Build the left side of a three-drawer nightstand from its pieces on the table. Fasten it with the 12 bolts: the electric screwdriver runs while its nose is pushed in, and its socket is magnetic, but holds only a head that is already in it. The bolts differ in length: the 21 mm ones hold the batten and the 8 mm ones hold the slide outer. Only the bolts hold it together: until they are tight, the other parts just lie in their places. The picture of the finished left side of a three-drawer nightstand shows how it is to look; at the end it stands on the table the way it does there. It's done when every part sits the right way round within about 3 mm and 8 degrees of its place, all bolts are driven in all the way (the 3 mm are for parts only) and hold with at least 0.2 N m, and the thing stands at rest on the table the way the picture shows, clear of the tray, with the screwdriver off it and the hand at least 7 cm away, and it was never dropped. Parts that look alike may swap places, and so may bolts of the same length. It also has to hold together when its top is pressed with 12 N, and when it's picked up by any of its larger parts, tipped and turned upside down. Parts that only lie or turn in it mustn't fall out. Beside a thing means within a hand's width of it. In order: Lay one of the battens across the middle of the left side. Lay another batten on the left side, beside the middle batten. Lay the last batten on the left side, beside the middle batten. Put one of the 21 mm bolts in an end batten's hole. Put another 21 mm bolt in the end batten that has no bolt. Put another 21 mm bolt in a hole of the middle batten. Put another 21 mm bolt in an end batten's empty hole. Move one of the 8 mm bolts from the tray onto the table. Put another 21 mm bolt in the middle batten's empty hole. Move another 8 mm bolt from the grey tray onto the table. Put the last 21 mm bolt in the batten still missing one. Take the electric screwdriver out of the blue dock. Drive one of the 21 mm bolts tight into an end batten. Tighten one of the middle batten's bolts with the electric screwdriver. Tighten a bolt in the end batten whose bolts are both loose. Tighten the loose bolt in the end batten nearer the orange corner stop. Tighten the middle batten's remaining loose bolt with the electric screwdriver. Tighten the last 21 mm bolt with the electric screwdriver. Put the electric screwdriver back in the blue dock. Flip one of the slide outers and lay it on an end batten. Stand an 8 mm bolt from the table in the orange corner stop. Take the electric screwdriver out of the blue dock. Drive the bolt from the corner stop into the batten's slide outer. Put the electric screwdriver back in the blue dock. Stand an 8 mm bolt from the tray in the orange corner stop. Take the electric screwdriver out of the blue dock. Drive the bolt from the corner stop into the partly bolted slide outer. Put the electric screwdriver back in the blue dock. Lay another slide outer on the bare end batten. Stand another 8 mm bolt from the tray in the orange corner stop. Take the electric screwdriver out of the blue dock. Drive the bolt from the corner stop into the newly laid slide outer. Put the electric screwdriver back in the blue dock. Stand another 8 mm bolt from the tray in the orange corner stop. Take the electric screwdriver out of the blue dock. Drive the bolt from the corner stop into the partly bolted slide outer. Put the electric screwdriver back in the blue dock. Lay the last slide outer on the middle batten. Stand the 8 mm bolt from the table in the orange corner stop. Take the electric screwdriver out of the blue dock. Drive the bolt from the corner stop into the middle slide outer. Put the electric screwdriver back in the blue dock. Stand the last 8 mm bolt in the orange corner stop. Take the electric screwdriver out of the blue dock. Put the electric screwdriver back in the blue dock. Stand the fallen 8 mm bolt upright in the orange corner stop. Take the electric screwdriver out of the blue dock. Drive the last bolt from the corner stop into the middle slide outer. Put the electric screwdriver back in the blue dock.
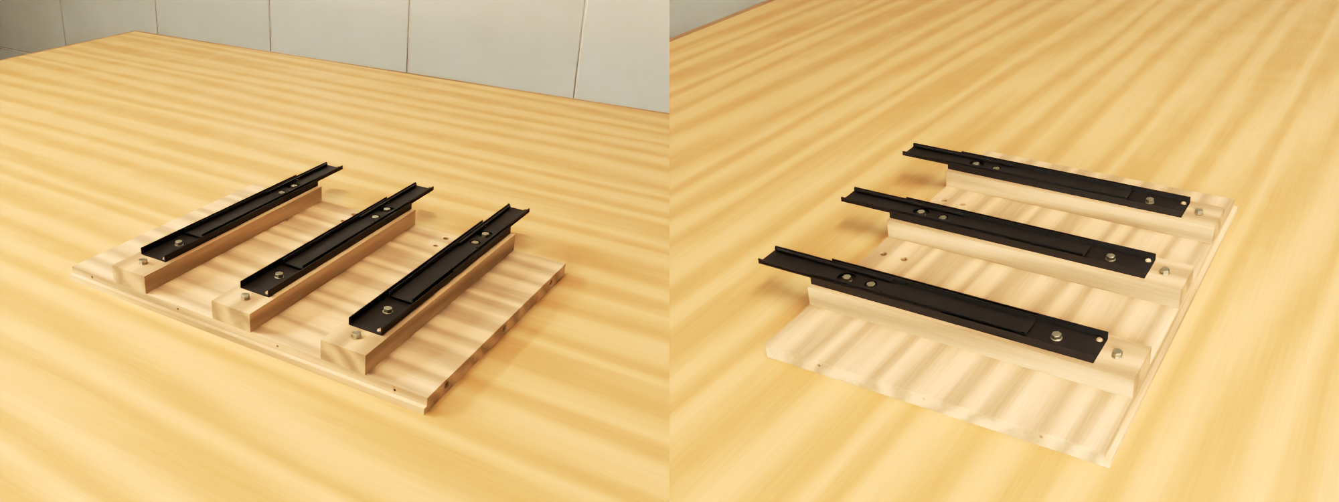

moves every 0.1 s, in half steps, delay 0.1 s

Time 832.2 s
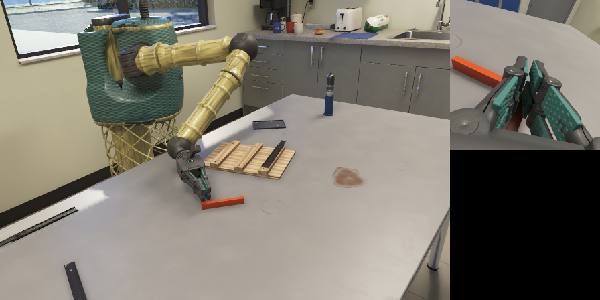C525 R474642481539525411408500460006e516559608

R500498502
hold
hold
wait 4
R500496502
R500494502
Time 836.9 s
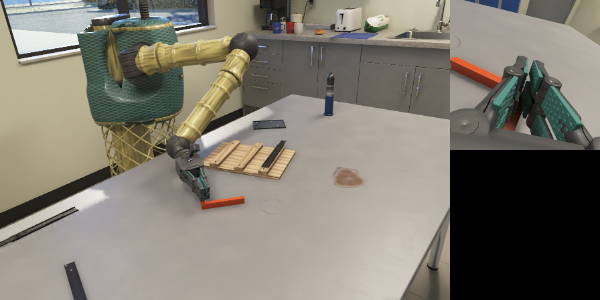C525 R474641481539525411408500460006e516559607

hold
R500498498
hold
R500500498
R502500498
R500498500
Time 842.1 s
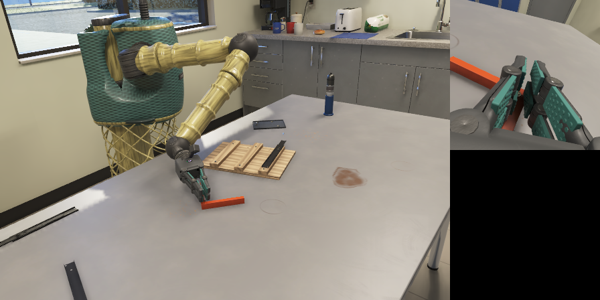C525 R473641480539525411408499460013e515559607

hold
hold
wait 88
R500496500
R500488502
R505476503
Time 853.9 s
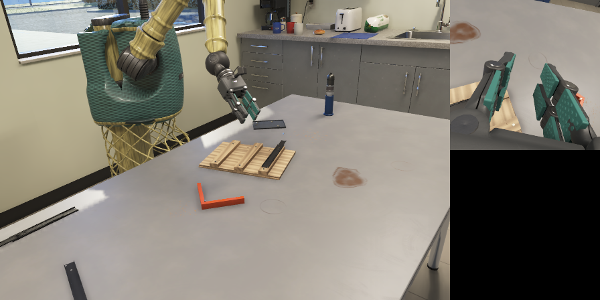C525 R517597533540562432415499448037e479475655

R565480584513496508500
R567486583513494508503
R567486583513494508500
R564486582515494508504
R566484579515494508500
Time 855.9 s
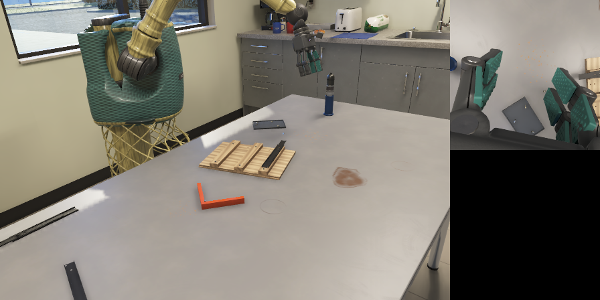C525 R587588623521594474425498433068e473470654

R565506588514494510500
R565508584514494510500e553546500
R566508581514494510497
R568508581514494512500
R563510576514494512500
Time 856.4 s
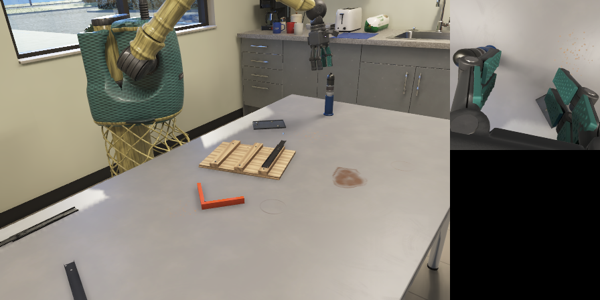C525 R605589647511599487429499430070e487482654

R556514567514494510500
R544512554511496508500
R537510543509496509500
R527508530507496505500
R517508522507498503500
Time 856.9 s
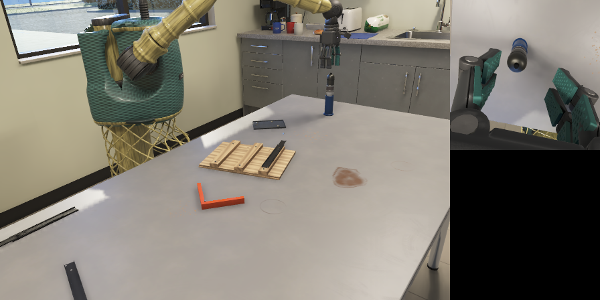C525 R618592663501600497432498427070e502499654

R508504511
hold
R500500500
hold
hold
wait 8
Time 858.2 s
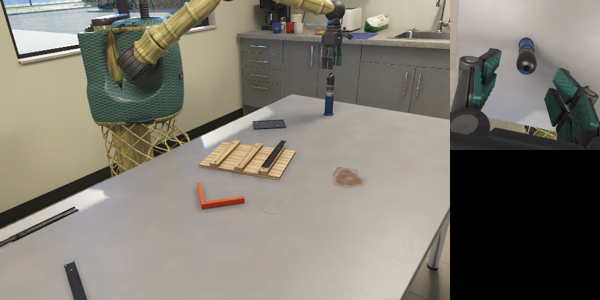C525 R620593665500600499433500426070e504503654

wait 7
R500504500
R500510500
R500524498
R500538498
R499550496
R499556494500500500492e512518502
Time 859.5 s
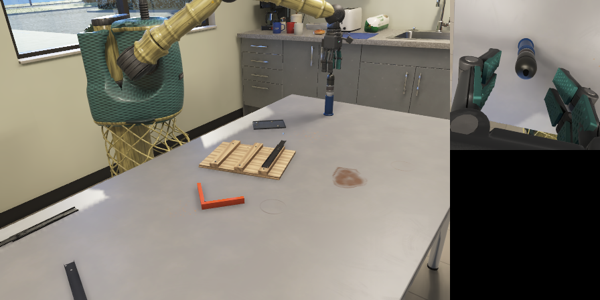C525 R620599664500600499433500426070e506506653

R500556498
R501556504500500500487
R500548502
R498538498
R496522499
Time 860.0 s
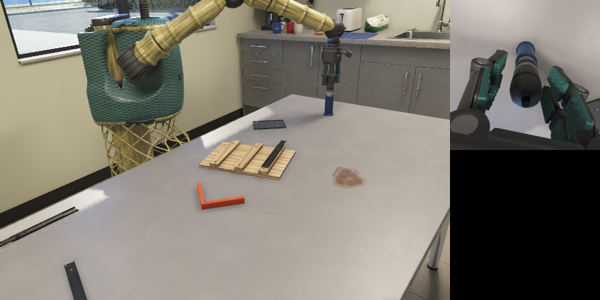C525 R620614664500600499433499426056e509511654

R498510500
R500502500
hold
hold
hold
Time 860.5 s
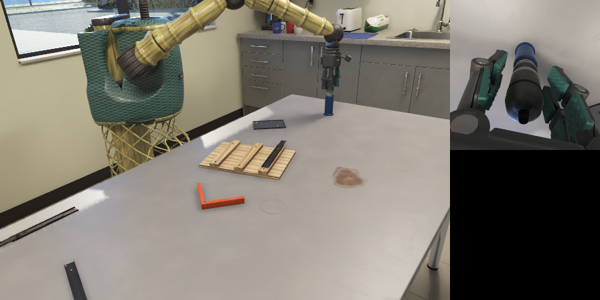C525 R620617664500600499433499426056e510512654

R500500500
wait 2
R500498500500500500488
R500500502
R501502504500500500460
R500502502500500500460
R500500502500500500490
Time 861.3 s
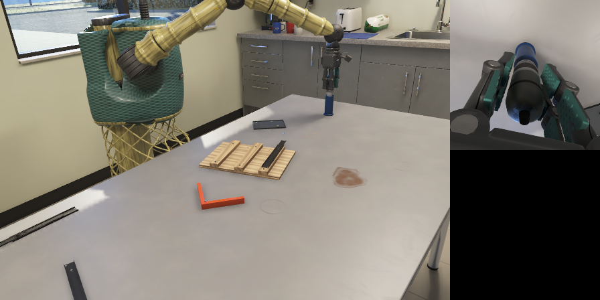C525 R620617664500600499432499426033e510512654

R500500502500500500490
R500500502500500500490
hold
hold
hold
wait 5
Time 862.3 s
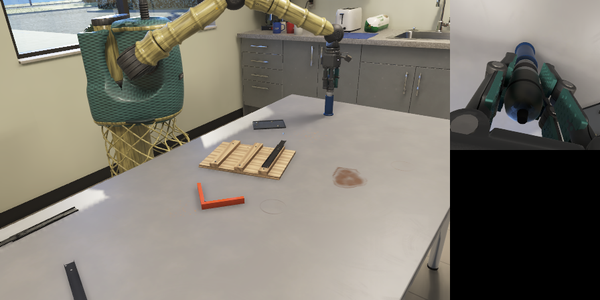C525 R620617664499600499432499426033e510512654

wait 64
R500496502
R500490502
R500482502
R498472502
R500460500
R500450498
R497440496500502500500
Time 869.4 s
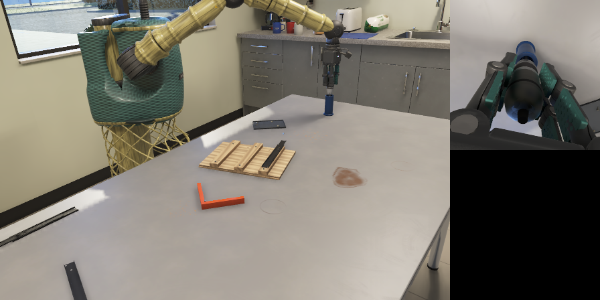C525 R620610664500600499432499426033e508509654

R493436495500506500500
R491434491500512500500
R486440484500522500500e479468505
R480446471500532500500
R469456456498542502500
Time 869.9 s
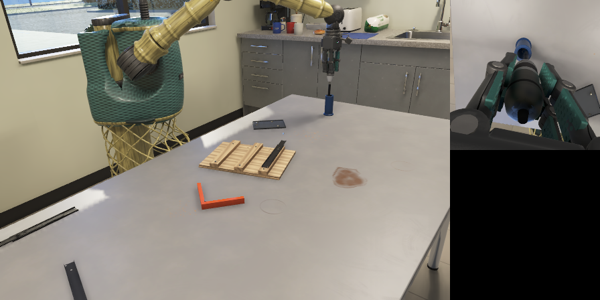C525 R618594662501600501423501436033e502499653

R460464445498550502500
R453474438498558502500
R447480429498562502500e464454499
R442484421500564500500
R436488418500562500500
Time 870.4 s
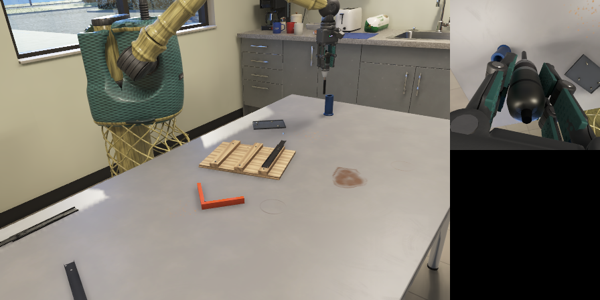C525 R606587644500600500401500483033e491486652

R432488419500560500500e460460502
R430488419498560502500
R428490420498558502500
R429494417500558502500
R433498417500558500500
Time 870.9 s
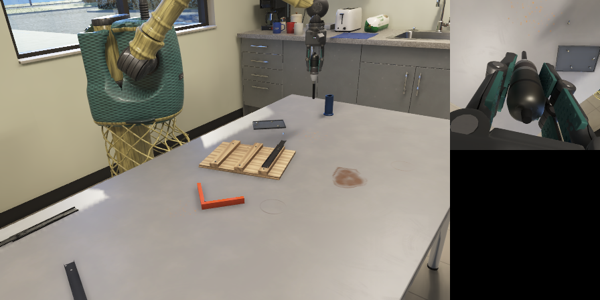C525 R586585621500600500408500540033e480476650

R434496419498556500500e474478504
R432494419498554502500
R431494417498554502500
R433500413500556502500e488490498
R433502415500554500500
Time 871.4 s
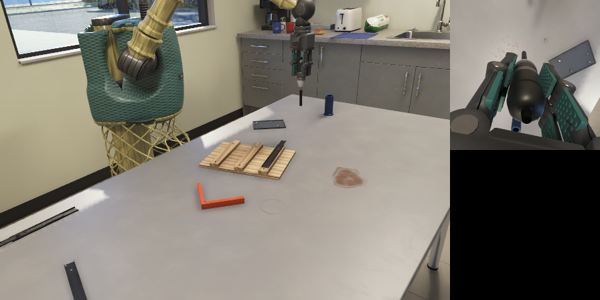C525 R568584598500600500442500582033e474471649

R434500419498554500500
R434498421498554502500
R436500422500554502500e499500494
R436502420500554500500
R434504419498554500500
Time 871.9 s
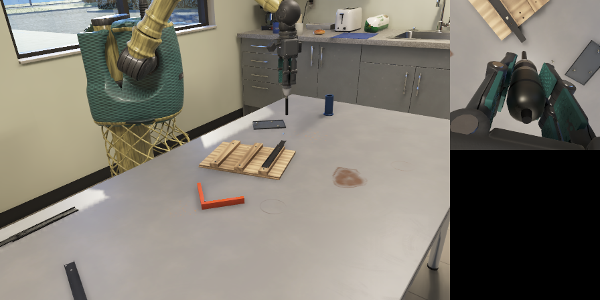C525 R552585577500600501486499599033e472470646

R435502416498554502500
R435504416498554502500e511510480
R436506420500554500500
R432506423500552500500e509512477
R430504423498554500500
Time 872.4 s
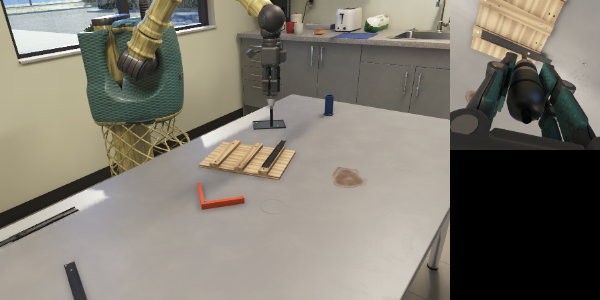C525 R532587552500600501543499590033e473472639

R434504423498554502500
R434502419498554502500
R431502415498554500500
R429504417500556500500e514520456
R432508419500556500500
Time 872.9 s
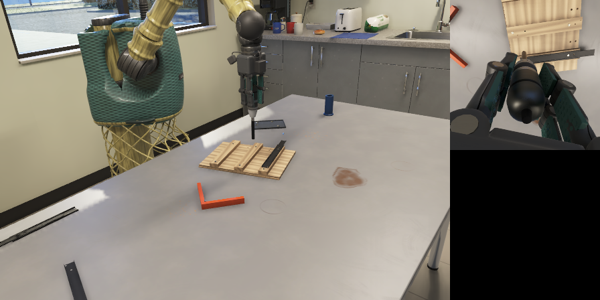C525 R513588529500600501582500557033e476476628

R433514417498556500500
R433514417498556500500e515534447
R434514419500558500500
R434516421500560502500
R434520419498560502500
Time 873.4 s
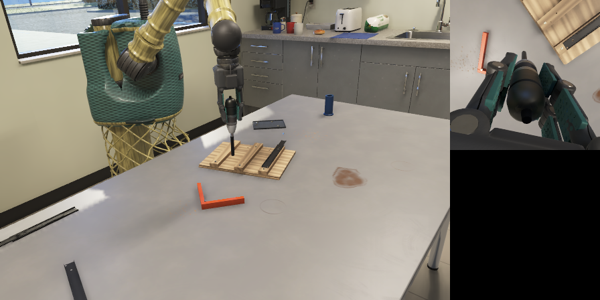C525 R495593506500600501600500505033e479485612

R434526421498560500500e513548437
R437530426498562500500
R444532433498562500500
R451534440498558500500
R462534449498550500500
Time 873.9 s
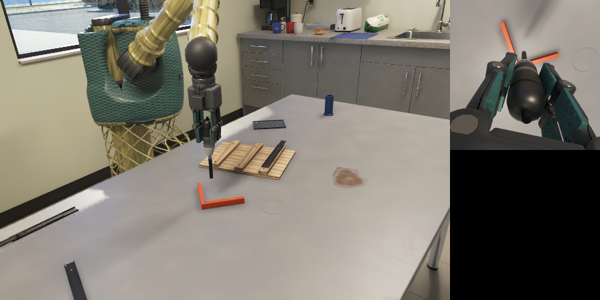C525 R478601485500600501585500448033e481499594

R472532462498542500500
R480528473500534500500e510538470
R488520484500522500500
R493512491498514500500
hold
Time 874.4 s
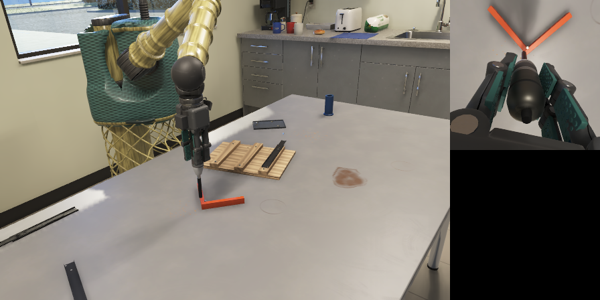C525 R472610476500600501564501423033e483507587

hold
hold
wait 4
R500496502
hold
hold
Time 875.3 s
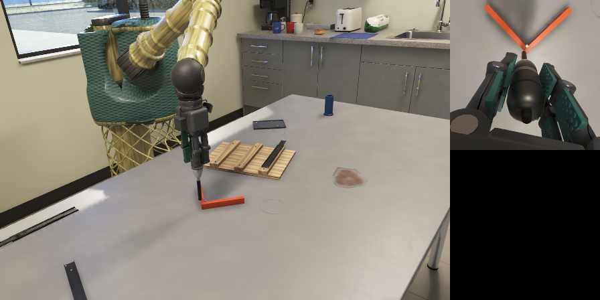C525 R472610476500600500563500422033e483507587

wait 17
R503496504
R505498505
R507498507
R509500507500500498500
R509500509
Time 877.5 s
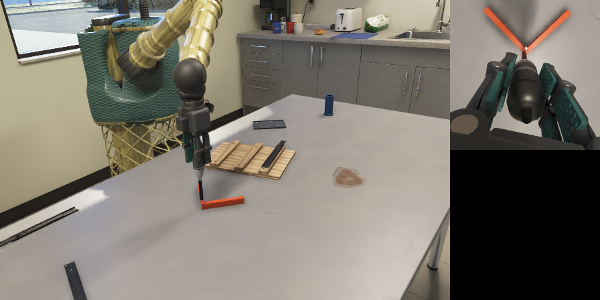C525 R473611477500600500563500422033e484507588

R507498509
R507498509
R507498507
R505498503
R504498501
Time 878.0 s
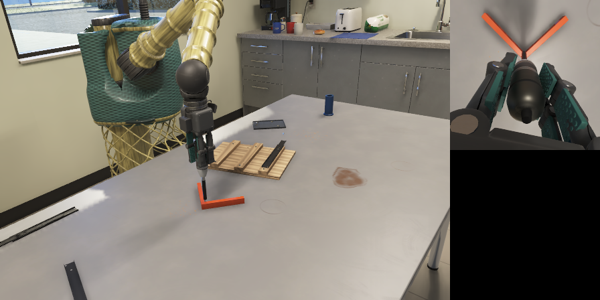C525 R475611478501600500563500422033e485507589

R502498500500500502500
R502498500
R500498500
R498498500
R498498502
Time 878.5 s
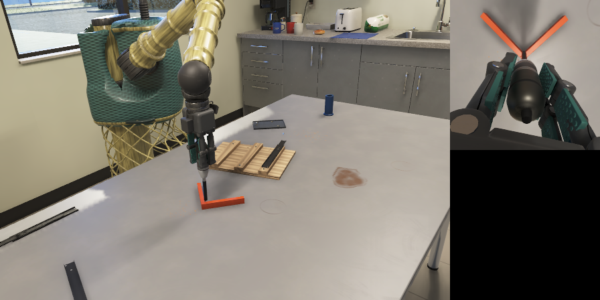C525 R475612478500600500563500422033e485508589

hold
hold
R500496502
R500498502
R501498504
R500496502
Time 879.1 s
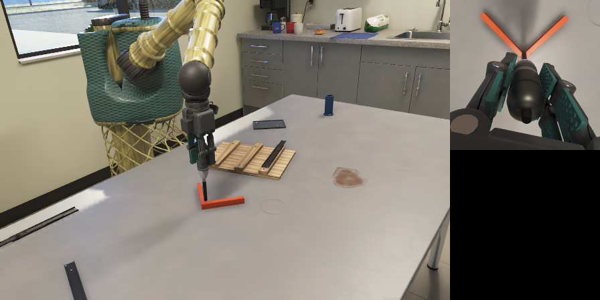C525 R475612478500600500563500422033e485508589

hold
hold
hold
hold
hold
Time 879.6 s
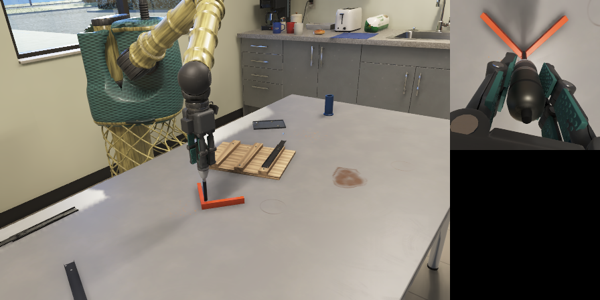C525 R476612478500600500563500422033e485508589

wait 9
R499496504
R497496505500500498500
R494498503499500496500
R494498501
R496498501
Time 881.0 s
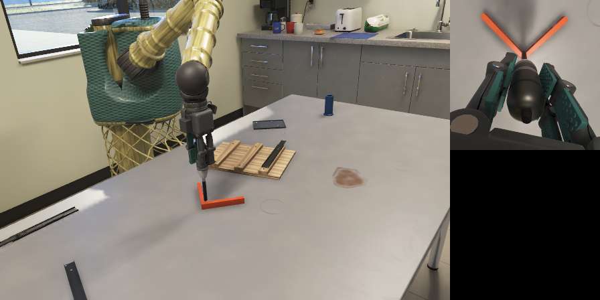C525 R475612478502600500563499422033e484507588

hold
hold
hold
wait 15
R498498502500492500500
R498498502500480500500
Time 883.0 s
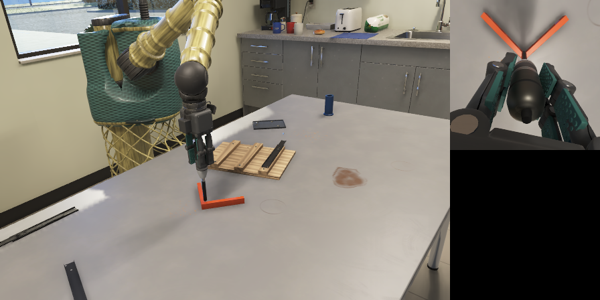C525 R474612478502600500565499424033e483507588

R500500500500472500500
R500500500500468500500
R500500500498468500500
R500498502498468500500
R500498502500468500500e489492495
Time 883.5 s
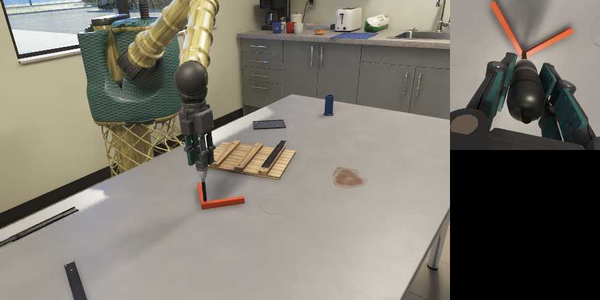C525 R474612478502600500584499446033e479503586

R500498502500468500500
R500498500500468500500
R500498500500468500500
R500498500500470500500
R500498502500470500500
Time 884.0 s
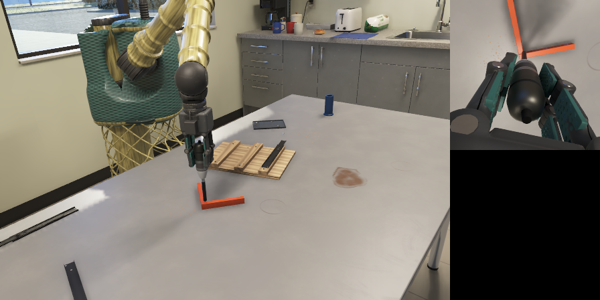C525 R474612478501600501596499471033e476501585

R500498502500476500500
hold
hold
hold
hold
hold
